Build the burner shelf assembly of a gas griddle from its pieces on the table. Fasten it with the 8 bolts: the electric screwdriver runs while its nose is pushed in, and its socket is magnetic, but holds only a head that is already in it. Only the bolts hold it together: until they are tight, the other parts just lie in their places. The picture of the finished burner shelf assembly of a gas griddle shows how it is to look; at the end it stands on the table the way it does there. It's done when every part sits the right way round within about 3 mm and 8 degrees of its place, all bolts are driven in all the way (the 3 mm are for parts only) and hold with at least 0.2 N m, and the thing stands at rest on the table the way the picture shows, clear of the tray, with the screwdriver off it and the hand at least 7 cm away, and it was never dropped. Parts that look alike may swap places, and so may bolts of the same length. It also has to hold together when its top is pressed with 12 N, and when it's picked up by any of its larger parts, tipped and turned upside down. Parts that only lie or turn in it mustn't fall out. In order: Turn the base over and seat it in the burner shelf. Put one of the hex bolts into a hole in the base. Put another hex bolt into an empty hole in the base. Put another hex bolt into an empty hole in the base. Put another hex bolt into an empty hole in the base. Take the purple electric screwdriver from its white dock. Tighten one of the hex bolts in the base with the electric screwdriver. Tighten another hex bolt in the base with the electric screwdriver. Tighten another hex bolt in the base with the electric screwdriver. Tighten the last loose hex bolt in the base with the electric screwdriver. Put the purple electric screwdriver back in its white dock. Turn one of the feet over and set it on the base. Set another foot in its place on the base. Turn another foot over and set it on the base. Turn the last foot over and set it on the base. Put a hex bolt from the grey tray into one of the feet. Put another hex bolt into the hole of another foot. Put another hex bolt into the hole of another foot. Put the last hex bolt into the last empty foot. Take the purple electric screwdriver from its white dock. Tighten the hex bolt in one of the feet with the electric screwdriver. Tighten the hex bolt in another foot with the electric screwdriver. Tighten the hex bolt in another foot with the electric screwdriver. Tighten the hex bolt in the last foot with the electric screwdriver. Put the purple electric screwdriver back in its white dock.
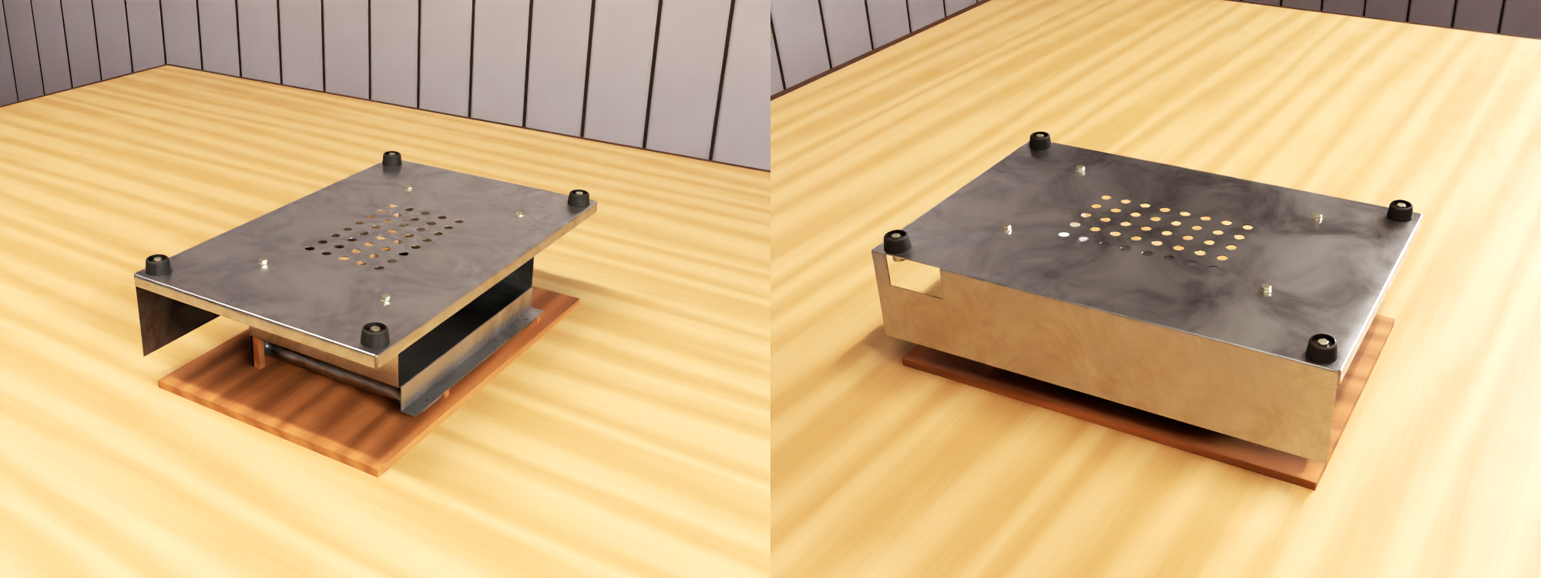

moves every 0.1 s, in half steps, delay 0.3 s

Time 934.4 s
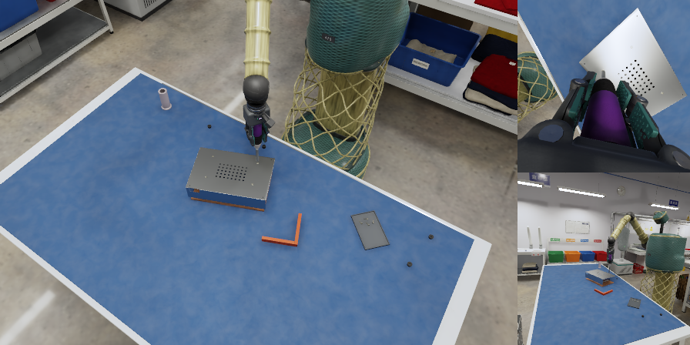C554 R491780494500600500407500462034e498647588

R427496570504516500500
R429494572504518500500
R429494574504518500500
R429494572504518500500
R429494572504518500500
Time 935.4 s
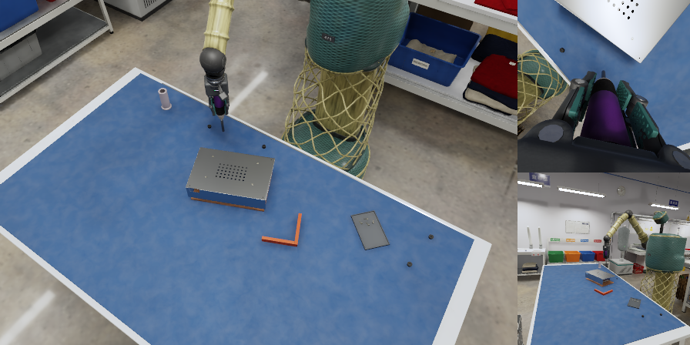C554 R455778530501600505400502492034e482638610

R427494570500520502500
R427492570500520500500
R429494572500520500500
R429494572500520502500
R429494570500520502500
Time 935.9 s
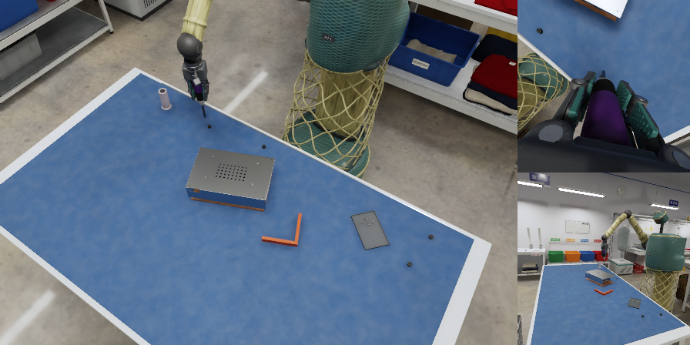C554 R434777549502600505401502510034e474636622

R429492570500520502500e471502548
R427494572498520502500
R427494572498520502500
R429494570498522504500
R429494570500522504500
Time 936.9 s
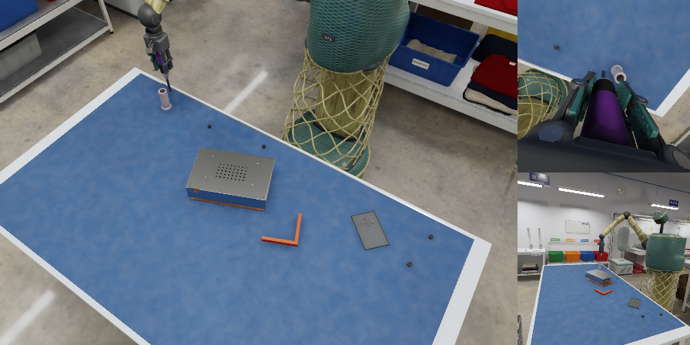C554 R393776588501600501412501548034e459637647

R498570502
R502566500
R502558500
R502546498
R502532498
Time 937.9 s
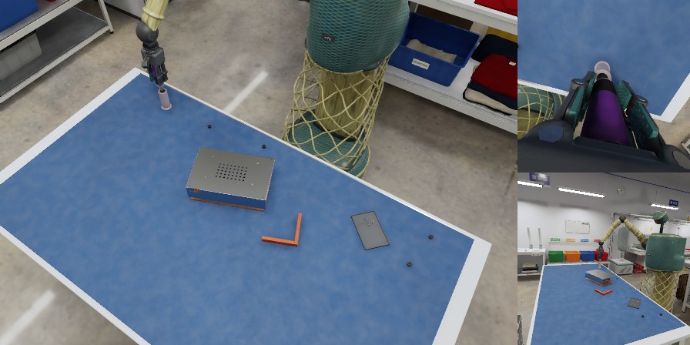C554 R384801597499600500416499555034e446650643

hold
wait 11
R502500498
R502504498
R502506498
R504506498
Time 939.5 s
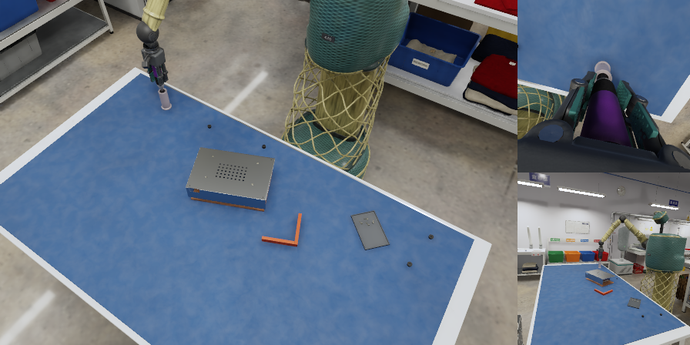C554 R384801597499600500416499555034e446650643

R504506498
R502506498
R502506498
R502508500
R502508500
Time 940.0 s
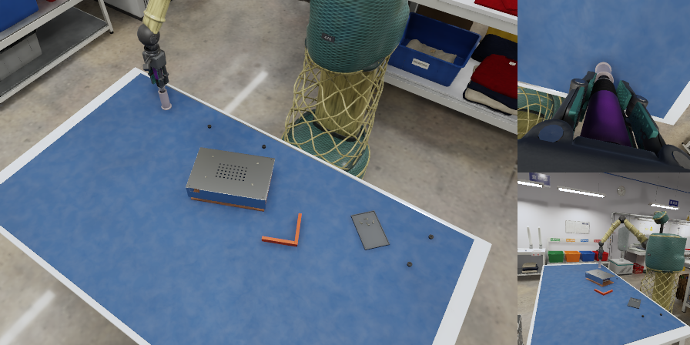C554 R385804596499600500416499555034e445652641

R500506500
R500506500
R502506500
R502504498
R502496500
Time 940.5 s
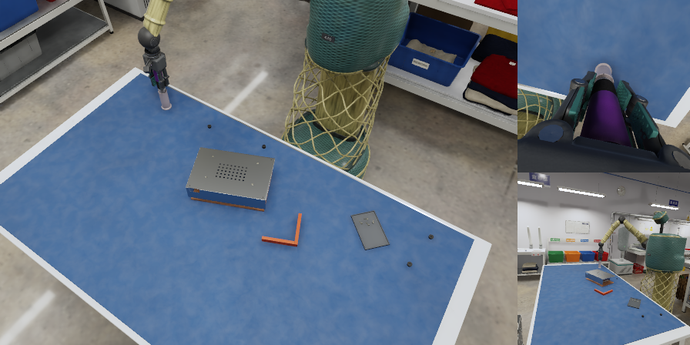C554 R384807596499600500416499555034e444654640

hold
hold
hold
hold
hold
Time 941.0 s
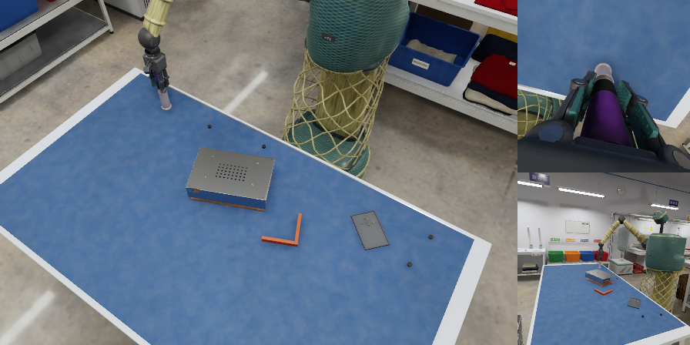C554 R384807596499600500416499555034e444654640

hold
R502498498500500500521
hold
hold
hold
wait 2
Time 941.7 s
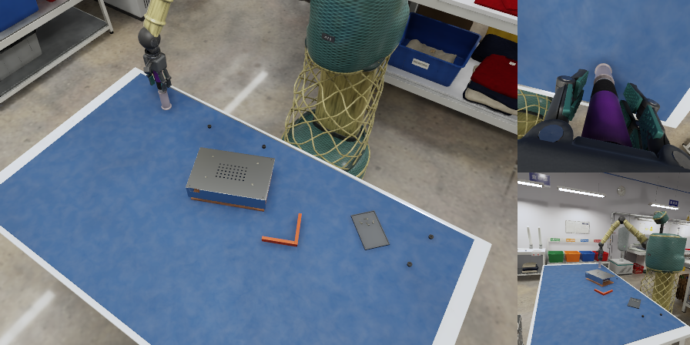C554 R385807596499600500416499555055e444654640

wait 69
R502496500
R502480500
R500458500
R502436502
R504420502500502500500
R504408498498504500500
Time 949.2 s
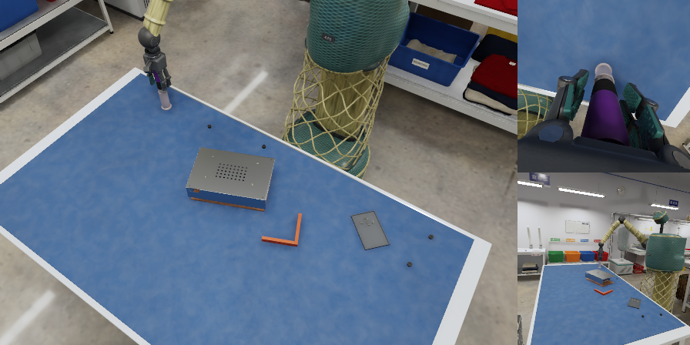C554 R385806596499600500416499555056e444653641

R506404494496506498496
R515404491490516493500
R523410485483528487493
R531424482473538478500
R539438478466542470496
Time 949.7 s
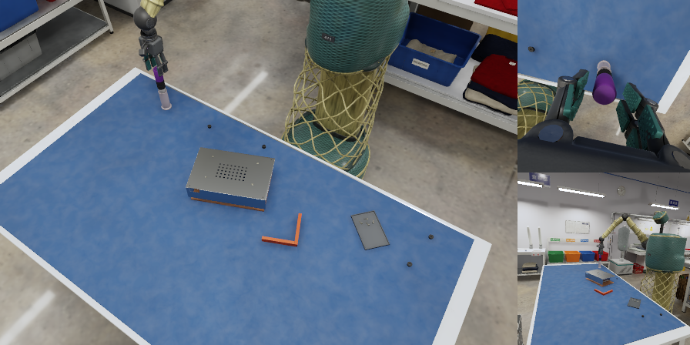C554 R385784596499600498418500557055e453641649

R542460477462540462500
R542478475463538458497
R542494473463534454500
R544504471463532450497
R546516473465530448500
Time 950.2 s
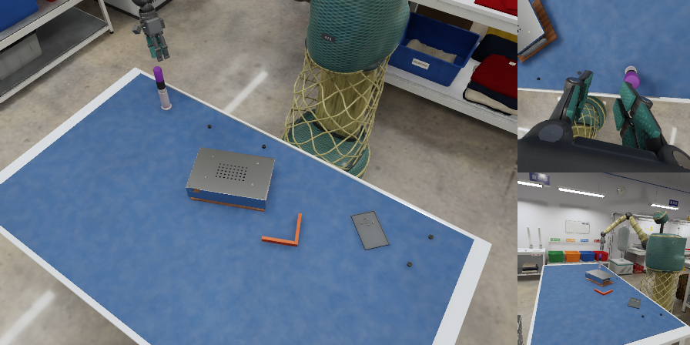C554 R394765591516594471445533577044e454637673

R546524473467528446496
R546530471472528444500
R548538473474528442497
R550542473480528441500
R550548473486526437497
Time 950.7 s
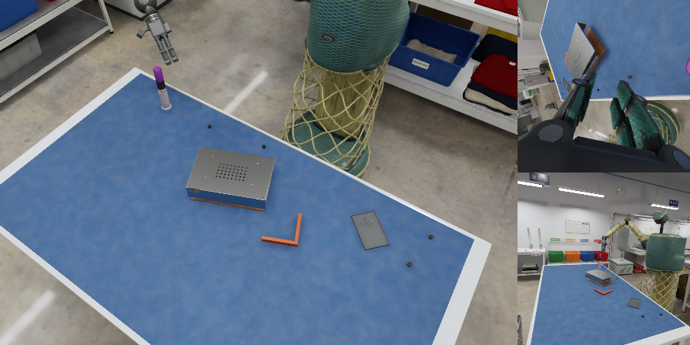C554 R405766584538570439488569572034e439657699

R550558471494526437500
R552570471502524438500
R548578475508520444500
R541582481515516451500
R537588482521514457500
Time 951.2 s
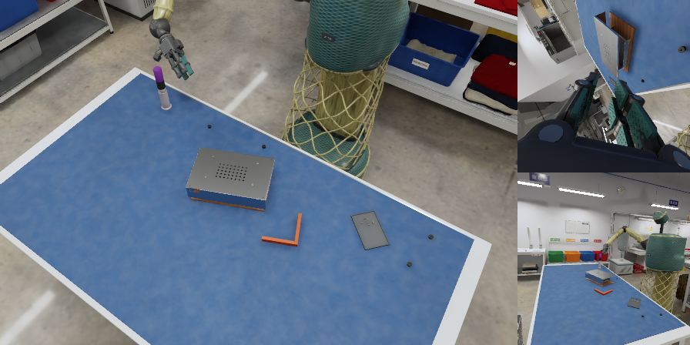C554 R419779576548530418550568554028e424687712

R535594480522512463500
R531600484524512467500
R525602490522512469500
R520596493518512473500
R516586493515510479500
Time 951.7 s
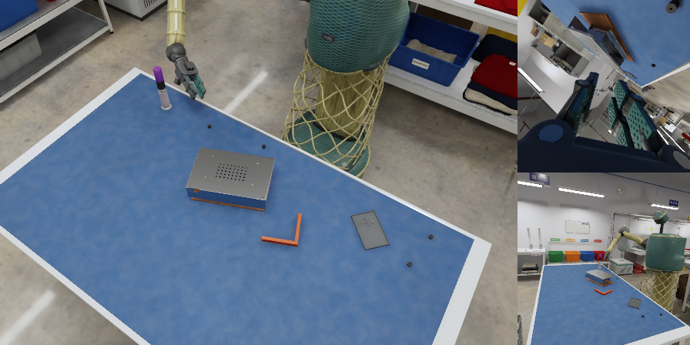C554 R430801570546522414581530551028e416704704

R513572491511508485500
R511562489507506490500
R509550489
R507538490502502498500
R504520494
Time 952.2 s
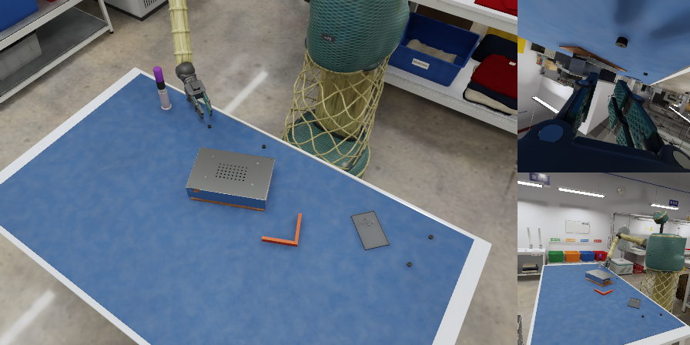C554 R435825567544524414589503546028e411716691

R504506498
hold
hold
hold
hold
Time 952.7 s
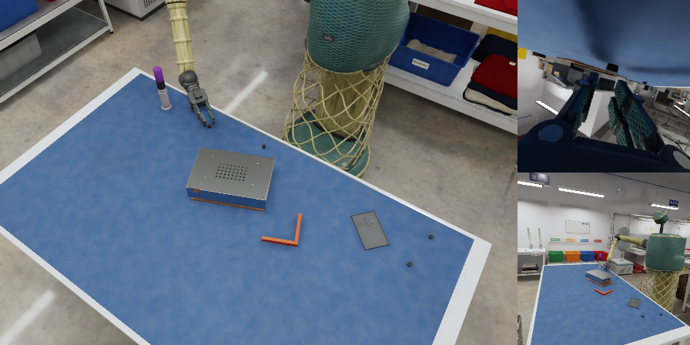C554 R437833565543525413590500544028e410721685

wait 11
R500506498
R502514498
R502518498
R502516498
R502508500
R502502500
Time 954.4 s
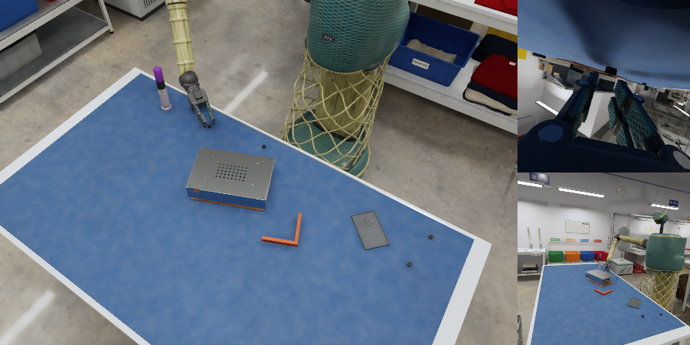C554 R437835565543525413590500544028e410722684

R502500500500500500482
hold
hold
hold
hold
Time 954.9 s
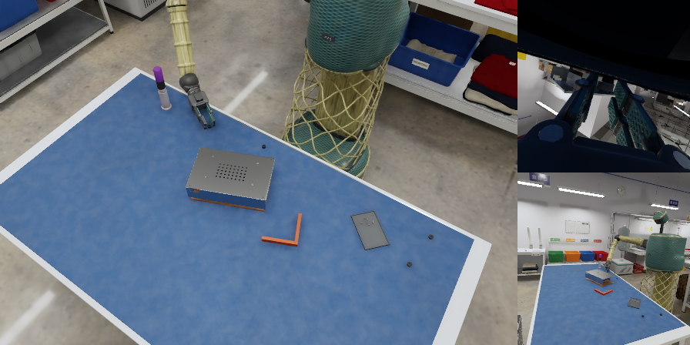C554 R437837565543525413590500544027e409724683

R502498500500500500493
hold
hold
R500500498
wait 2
R502494500506500504500
R502490498514500507500
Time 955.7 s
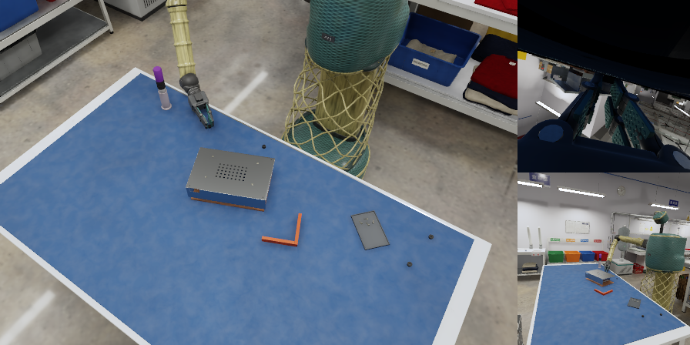C554 R437837564543525413590500544016e409724683

R504488494523500512500
R507490490533498516500e510422463
R507490486543498521500
R507492486551500523500
R507494488549500523500e534388402
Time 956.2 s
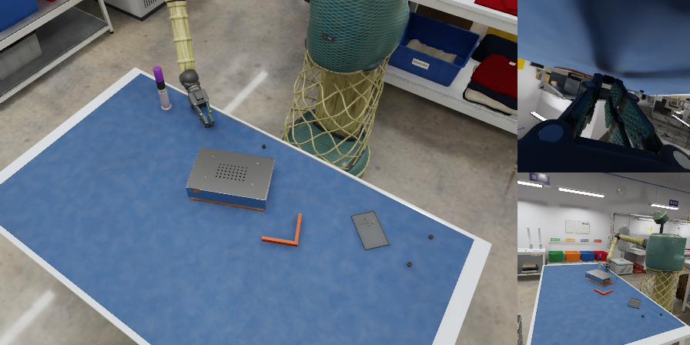C554 R437836564541535416590500544016e410718683

R505498490543500521500e538406400
R505500490539500519500e547410385
R503502490537500518500e556414373
R505502490533500516500
R505502492529500514500e573434368
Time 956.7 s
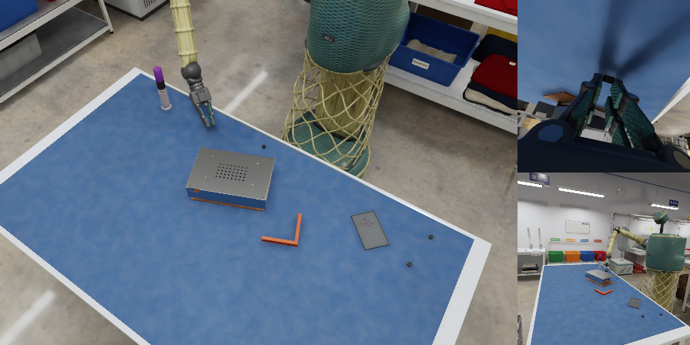C554 R438834561530575440590500544016e417691661

R504504494529500514500e581444369
R504506494529500514500
R504506494529500514500e603462360
R504506494529500514500
R504506496527500514500e617486365
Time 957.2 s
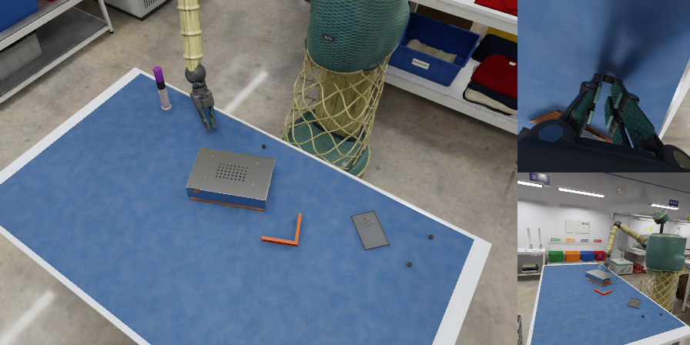C554 R439835560518592464590500544016e435672628

R504508494527500514500e620500371
R504510494529500514500e624512378
R502510496525500512500
R504508498519498509500
R502506500
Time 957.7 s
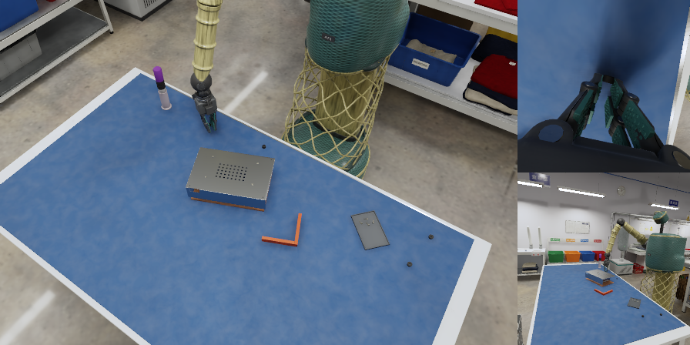C554 R440837558507599486590500544016e464666593

R502504500504500502500
hold
R500500500
hold
R500500500
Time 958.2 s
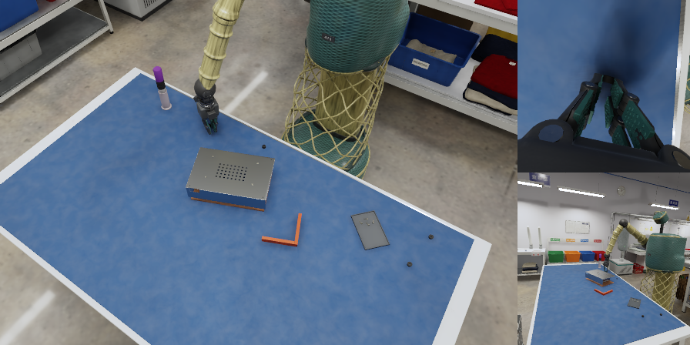C554 R440839558500600500589500545016e483670577

R500504500
R502508500
R502508500
R500506500
R500500500
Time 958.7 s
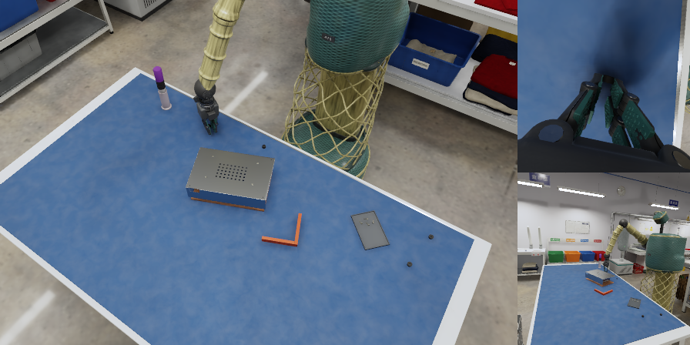C554 R440839558500600500589500545016e483671576

hold
hold
hold
hold
hold
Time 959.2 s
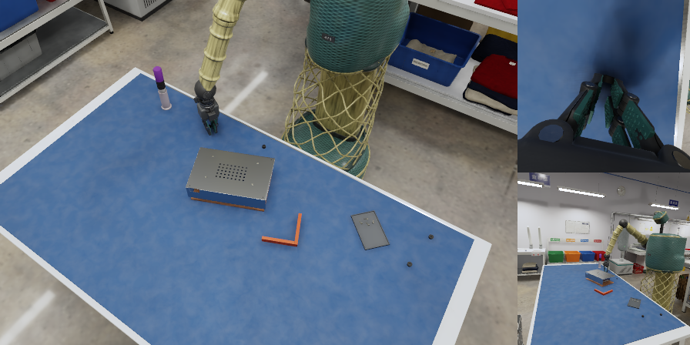C554 R440840558500600500589500545016e483671576

R500500500500500500515
R500500500500500500511
hold
hold
hold
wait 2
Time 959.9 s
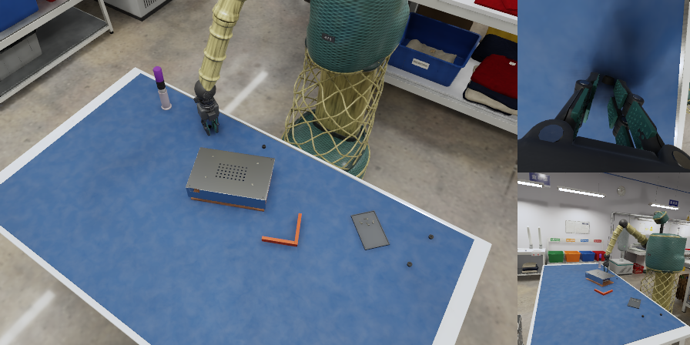C554 R440840558500600500589500545027e483671576

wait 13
R495498510
R491498519
R486498531
R486500537
R486500535
R488500527500498500500
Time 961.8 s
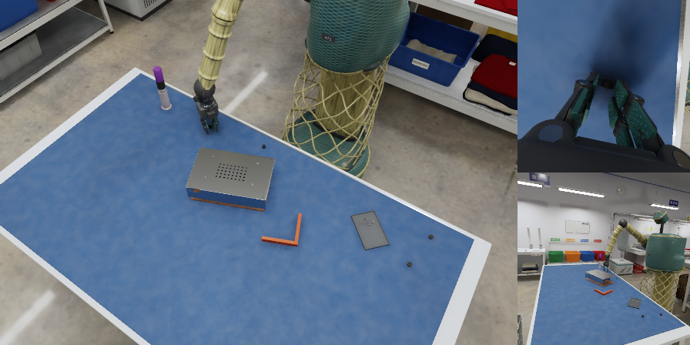C554 R439840560500600500589500545027e481671577

R493500518
hold
hold
R502498498500500500483
hold
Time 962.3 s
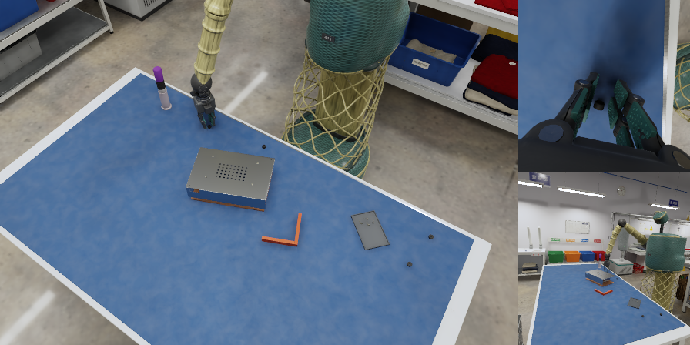C554 R435840568500600500589500545027e474669583

hold
R500500500
hold
R500500500500500500493
hold
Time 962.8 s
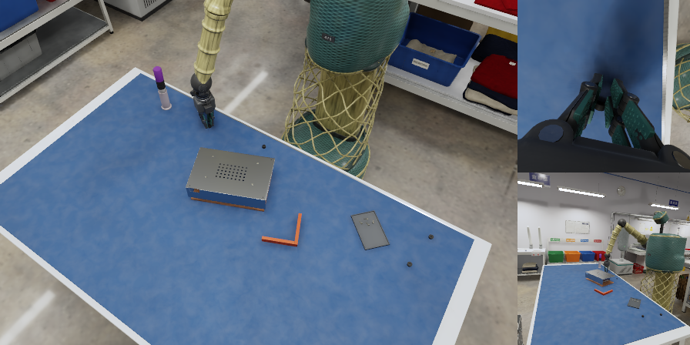C554 R435840568500600500589500545016e474669583

hold
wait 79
R500492500
R500474500500500502500
R500458496500498506500
R499454484497492516500
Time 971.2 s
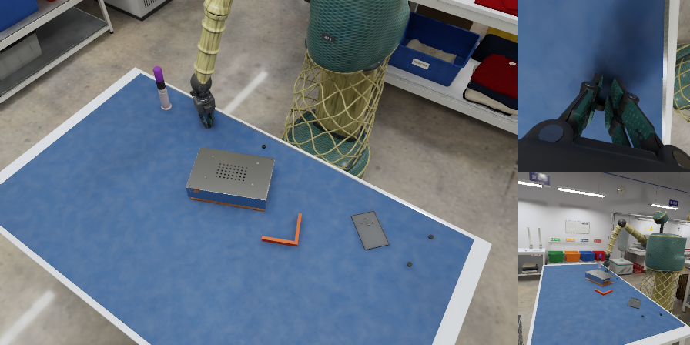C554 R435840568500600500589500545015e474669583

R494456470496486526500
R491458453494482538500
R490456437489480545500
R489454423485480549500
R486452409481478551500
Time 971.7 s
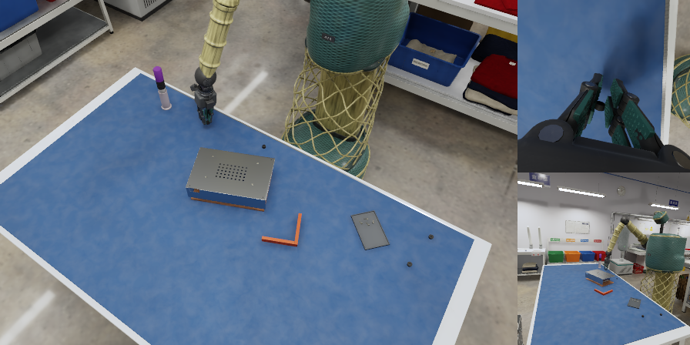C554 R434829563485599497584514552015e484662583

R484454403481474549500
R486456401481470547500e527508482
R488458401481464545500
R488460401483458543500
R486464405485452541500e474522492
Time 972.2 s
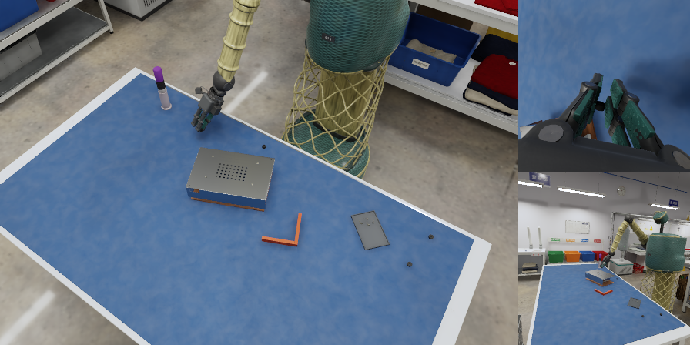C554 R431816540447581475556555562015e499658578

R488466411485446541500
R491468417487442539500e454526501
R491470423490440537500
R492472429490440537500e450532501
R492476433488442537500
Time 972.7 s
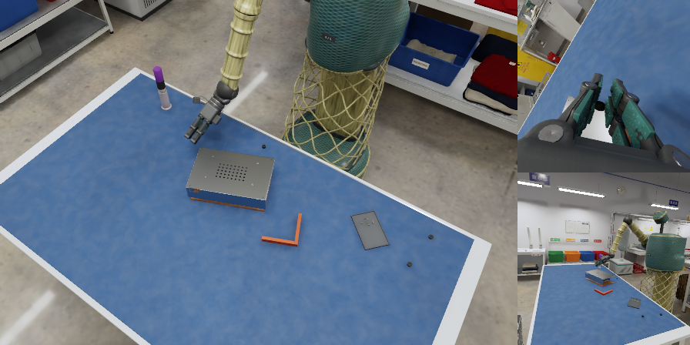C554 R428806514440552440501576565015e498662574

R494478435486442537500e456546493
R494480439486442537500
R494482443483444539500
R493484447481444539500
R495488452481444539500e469568480
